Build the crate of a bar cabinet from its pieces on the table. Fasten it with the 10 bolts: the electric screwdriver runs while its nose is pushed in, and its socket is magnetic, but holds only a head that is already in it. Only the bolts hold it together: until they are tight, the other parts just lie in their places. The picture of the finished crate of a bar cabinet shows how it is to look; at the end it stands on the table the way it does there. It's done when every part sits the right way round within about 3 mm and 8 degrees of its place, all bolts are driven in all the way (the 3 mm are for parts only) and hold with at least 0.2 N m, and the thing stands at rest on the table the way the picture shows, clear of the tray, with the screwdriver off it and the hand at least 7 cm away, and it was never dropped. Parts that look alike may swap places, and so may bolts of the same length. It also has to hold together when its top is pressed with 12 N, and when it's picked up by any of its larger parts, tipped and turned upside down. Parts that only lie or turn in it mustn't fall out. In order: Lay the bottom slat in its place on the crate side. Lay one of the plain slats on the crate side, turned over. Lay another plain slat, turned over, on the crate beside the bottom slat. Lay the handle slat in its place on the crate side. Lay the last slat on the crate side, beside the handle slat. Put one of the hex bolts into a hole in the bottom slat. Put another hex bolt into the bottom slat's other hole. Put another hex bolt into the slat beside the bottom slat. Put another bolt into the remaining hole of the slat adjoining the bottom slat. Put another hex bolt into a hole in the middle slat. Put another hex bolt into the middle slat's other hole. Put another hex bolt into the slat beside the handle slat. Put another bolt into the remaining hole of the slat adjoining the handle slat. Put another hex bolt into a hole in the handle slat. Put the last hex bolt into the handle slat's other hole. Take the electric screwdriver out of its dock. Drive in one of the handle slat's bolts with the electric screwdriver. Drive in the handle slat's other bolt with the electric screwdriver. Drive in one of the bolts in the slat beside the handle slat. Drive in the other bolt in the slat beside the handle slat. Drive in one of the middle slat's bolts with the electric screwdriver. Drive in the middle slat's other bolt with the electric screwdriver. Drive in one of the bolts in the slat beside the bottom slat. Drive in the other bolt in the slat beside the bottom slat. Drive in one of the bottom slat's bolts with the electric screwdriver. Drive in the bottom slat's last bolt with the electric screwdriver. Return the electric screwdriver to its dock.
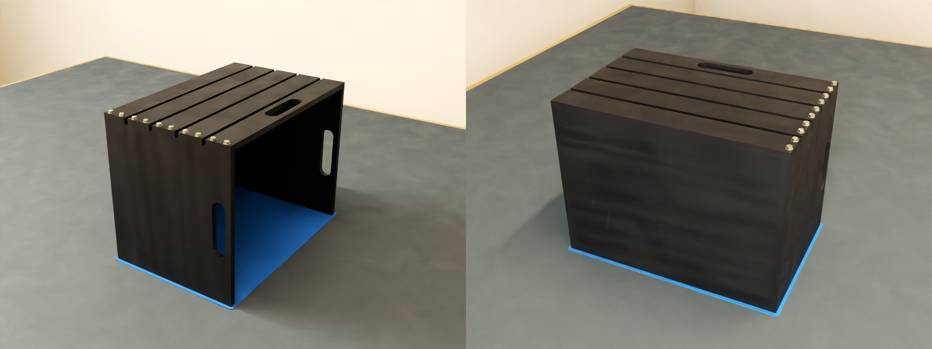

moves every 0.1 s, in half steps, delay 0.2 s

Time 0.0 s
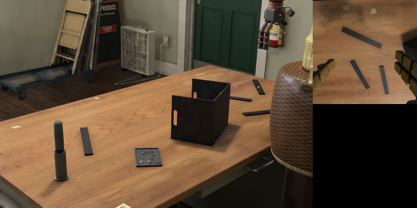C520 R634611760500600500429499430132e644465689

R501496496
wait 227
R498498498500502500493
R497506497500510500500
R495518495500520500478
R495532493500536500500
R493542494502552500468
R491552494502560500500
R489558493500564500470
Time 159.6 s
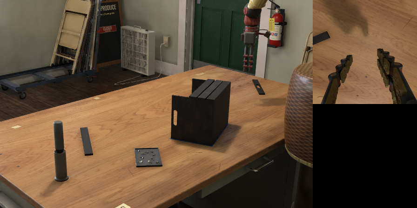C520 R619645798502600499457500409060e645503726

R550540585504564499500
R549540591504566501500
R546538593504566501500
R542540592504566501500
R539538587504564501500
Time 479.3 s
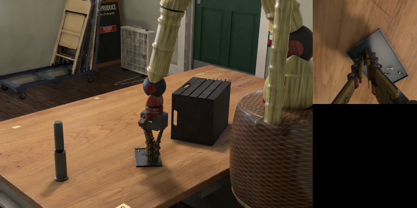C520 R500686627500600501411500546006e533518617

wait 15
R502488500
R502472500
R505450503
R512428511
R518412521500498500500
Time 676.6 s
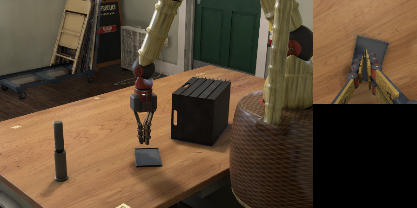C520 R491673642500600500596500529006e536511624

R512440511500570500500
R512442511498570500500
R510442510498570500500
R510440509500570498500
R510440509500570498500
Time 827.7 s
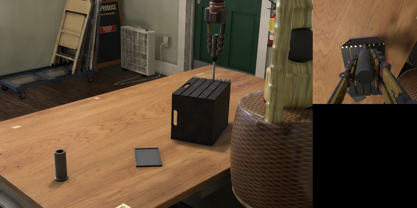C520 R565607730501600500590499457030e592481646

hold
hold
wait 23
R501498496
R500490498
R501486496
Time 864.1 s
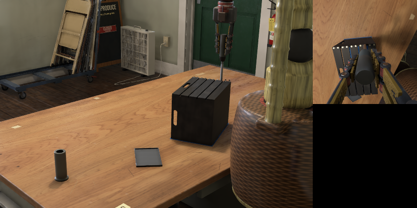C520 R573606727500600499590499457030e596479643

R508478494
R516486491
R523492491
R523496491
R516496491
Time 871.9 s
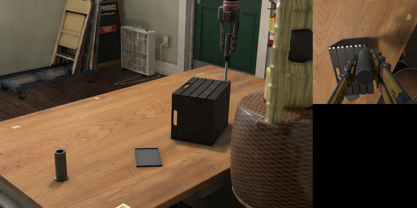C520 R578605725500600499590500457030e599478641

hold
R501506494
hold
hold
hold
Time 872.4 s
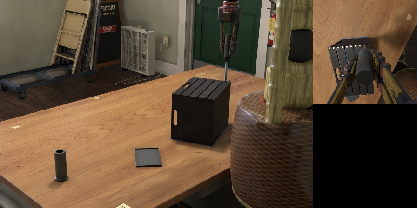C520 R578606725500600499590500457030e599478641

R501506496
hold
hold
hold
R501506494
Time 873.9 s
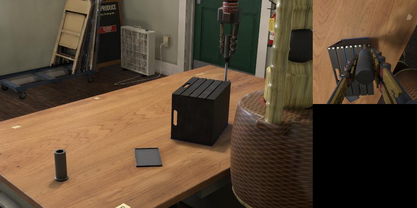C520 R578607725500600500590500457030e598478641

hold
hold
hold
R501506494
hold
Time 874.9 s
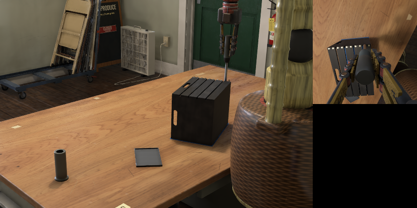C520 R578607725500600500590500457030e598478641

hold
R501506496
R501506496
hold
hold
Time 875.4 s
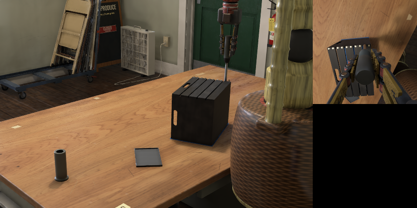C520 R578607725500600500590500457030e598478641

hold
R501508494
hold
hold
hold
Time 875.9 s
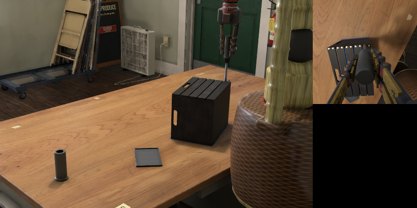C520 R578607725500600500590500457030e598478641

hold
hold
hold
hold
hold
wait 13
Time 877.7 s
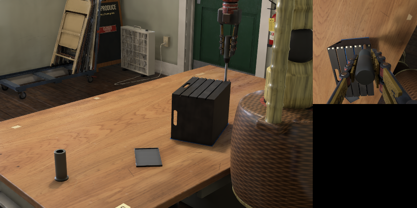C520 R578607725500600500590500457030e598478641

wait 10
R503506497
R503498497
R502490498
R502486498
R503486497
R503478497
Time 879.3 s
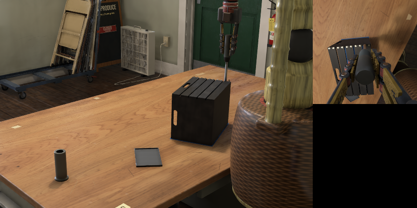C520 R578606725500600499590500457030e598478641

R503474497
R508478492
R515486489
R519492490
R516496491
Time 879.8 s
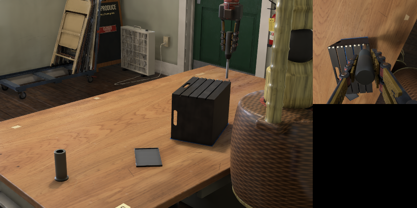C520 R580603724501600499590499457030e600476639

R510500494
R503500497
hold
hold
hold
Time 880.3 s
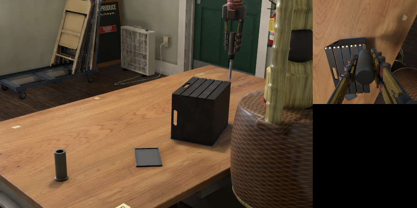C520 R582603724500600499590499457030e600476638

hold
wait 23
R498494498
R498496498
R498498498
R500500498
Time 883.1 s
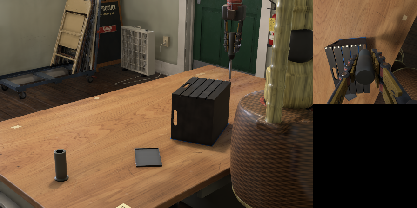C520 R582603724501600499590499457030e600476638

R500500498
R501500496
R501500496
R501500496
R501502496
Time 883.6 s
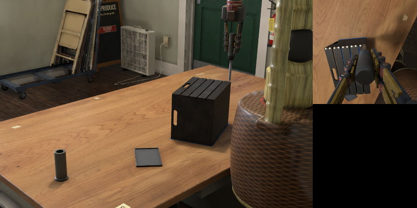C520 R582604724500600499590499457030e600477639

hold
hold
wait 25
R497500495
hold
R497500493
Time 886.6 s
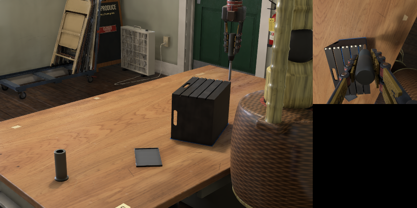C520 R582605724500600499590499457030e600477639

hold
hold
hold
hold
hold
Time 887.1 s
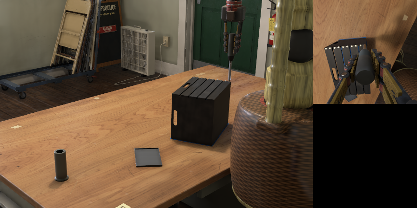C520 R582604724501600499590499457030e600477639

hold
hold
hold
hold
hold
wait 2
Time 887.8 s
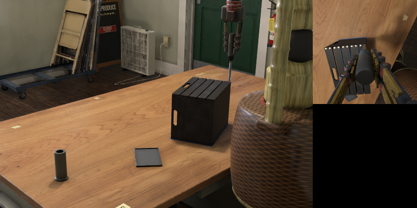C520 R582604724501600499590499457030e600477639

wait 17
R501502496
R501504496
R499506496
hold
R499504496
R501506494
hold
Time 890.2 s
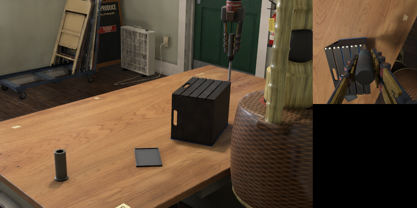C520 R582605724501600499590499457030e600477639

hold
R501504494
R501506494
R501506494
hold
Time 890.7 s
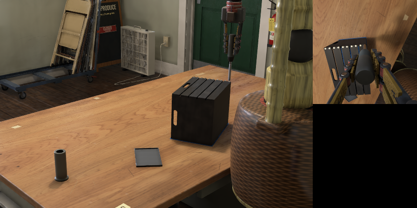C520 R582606724501600499590499457030e600477639

R501506496
hold
R501506494
R501506494
hold
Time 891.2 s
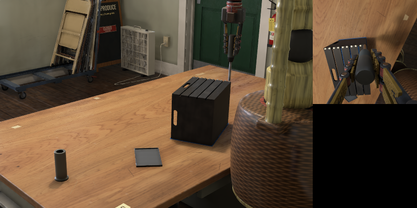C520 R582606724501600499590499457030e600477639

R501506496
hold
R501508496
hold
R501506494
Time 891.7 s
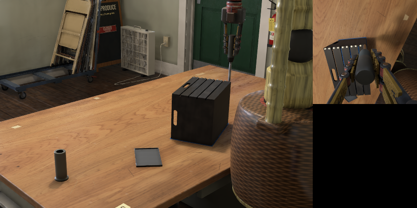C520 R582606724501600499590499457030e600477640

hold
R501506494
hold
hold
hold
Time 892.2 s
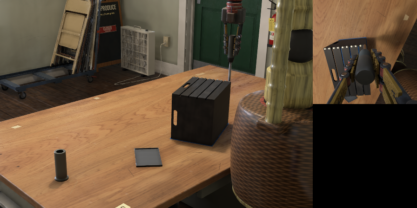C520 R582606724500600499590499457030e600477640

R501508494
hold
hold
hold
hold
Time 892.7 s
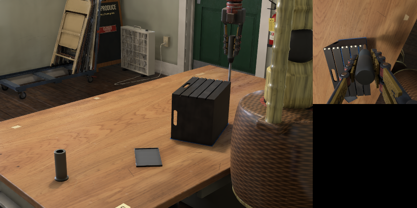C520 R582607724500600500590499457030e600477640

hold
R501508494
hold
hold
hold
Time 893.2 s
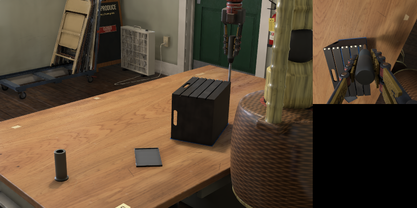C520 R582607724500600499590499457030e600477640

hold
hold
R501508494
hold
hold
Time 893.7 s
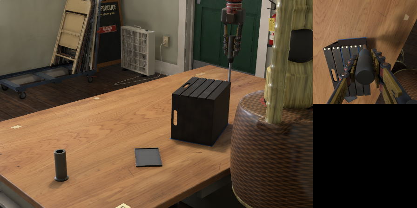C520 R582607724500600499590499457030e600477640

hold
hold
hold
hold
hold
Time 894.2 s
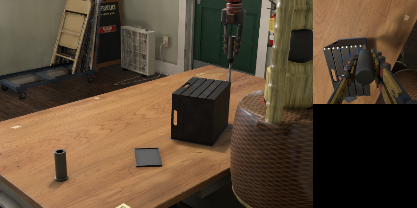C520 R582607724501600500591499458030e600477640

hold
hold
hold
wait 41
R501502496
R502494500
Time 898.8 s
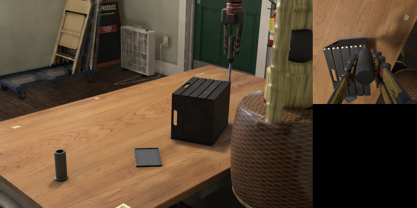C520 R582607724500600499590499457030e600477640

R502488500
R502486498
R501480496
R501474496
R501476496
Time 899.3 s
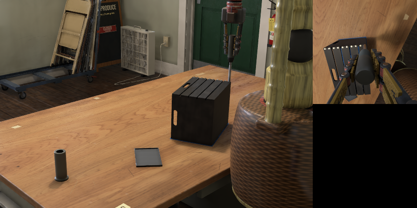C520 R582606724500600498590499457030e600477640

R499482496
R498486498
hold
hold
hold
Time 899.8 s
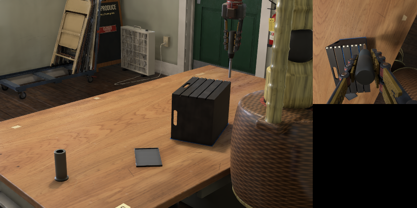C520 R582602724501600499590499457030e600476638

hold
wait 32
R497490495
R492480490
R476474478
R450476460
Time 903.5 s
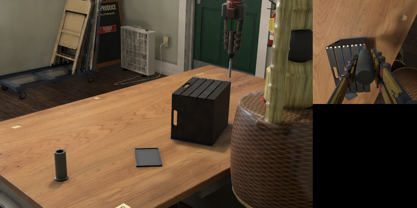C520 R582602724500600499590499457030e600476638

R429484445
R417490434
R415494425
R417492423
R418490421
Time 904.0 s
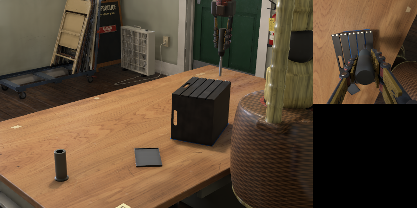C520 R567598713501600499590499457030e597473629

R417490423
R415492425
R414494429
R413496431
R416498429
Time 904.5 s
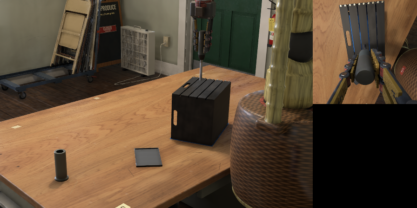C520 R545597693501600500590499457030e593470619

R418498430
R418498430
R416496429
R416496429
R415496431
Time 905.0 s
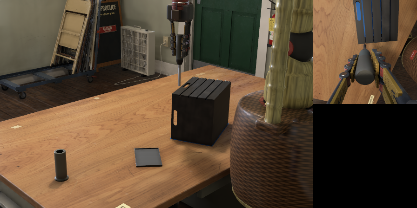C520 R522597675502600500590499457030e586471615

R413494431
R416494429
R418492430
R420494430
R422496431
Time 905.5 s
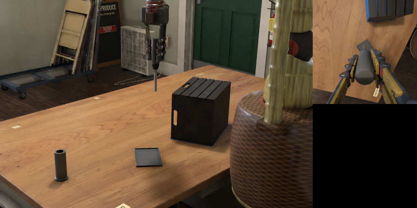C520 R496597654502600500590498457030e574473611

R422498431
R420496430
R418496430
R417496432
R417496434
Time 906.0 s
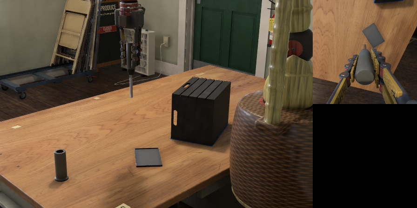C520 R476597637501600500590499457030e563477608

R417496434
R419496434
R417494434
R415494431
R419498432
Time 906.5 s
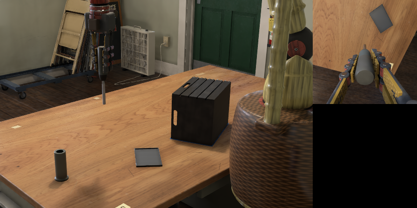C520 R453597619502600500590498457030e548484603

R421500433
R417502434
R422516439
R441550452
R466580468
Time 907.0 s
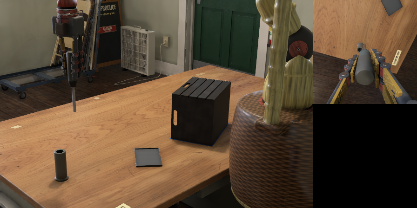C520 R430598601502600500590499457030e531496596

R489594485500500502500
R503586497
R508562502
R506534501
R504510501
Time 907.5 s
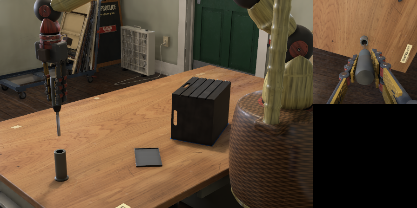C520 R421618593502600500590498457030e520510593

R504500501
hold
hold
hold
hold
hold
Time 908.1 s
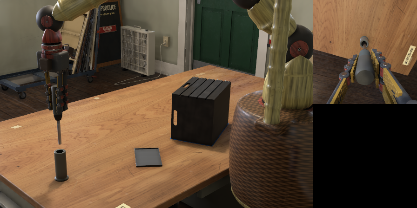C520 R421624593501600500590499457030e519512593

hold
R504500499
R504516499
R506534499
R506552499
R504562499
R504566499
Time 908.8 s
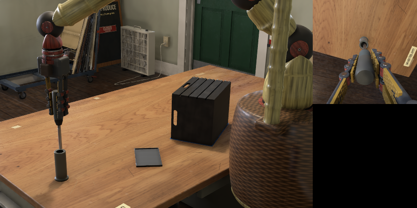C520 R421629593501600500590499457030e517514593

R504564501
R503554503
R503544503
R502530500
R504520501
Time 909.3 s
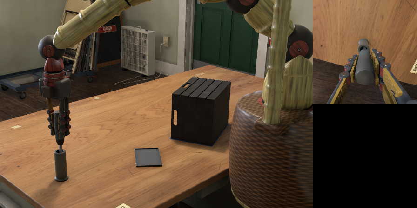C520 R421647593501600500590499457030e513523593

hold
hold
hold
R504494499
hold
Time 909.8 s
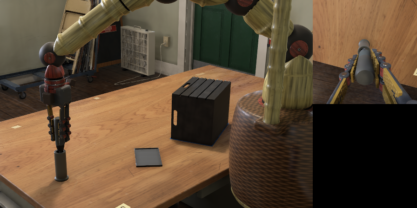C520 R421651593501600500590499457030e512526593

R502496498
R500496498
R500496498
R500500500
R502504500
R504506501
R504506501
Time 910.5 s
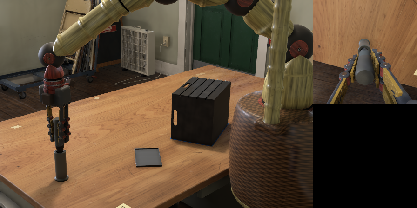C520 R421653593501600500590499457030e511528593

R504506499
R504506499
hold
R504500499
hold
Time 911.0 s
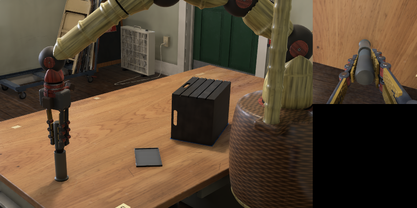C520 R421655593501600500590499457030e511529593

hold
hold
R504502499500500500516
hold
hold
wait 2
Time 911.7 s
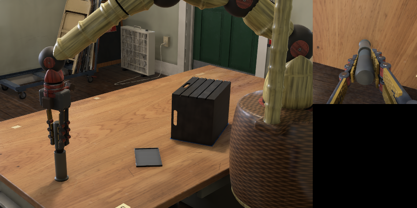C520 R421655593501600500590499457030e510529593

hold
R506490501
R508474500
R508458500
R506440499
